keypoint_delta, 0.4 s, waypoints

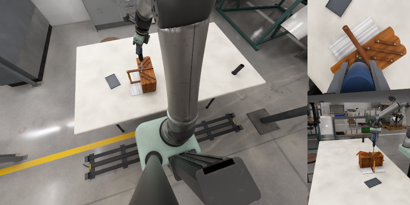R -92 451 554, -25 96 8, 31 0 95, 34. Base. Camera 799, 0 91 40, 100 0 0

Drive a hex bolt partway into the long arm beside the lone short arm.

R499501499504501510498501491 B500500500
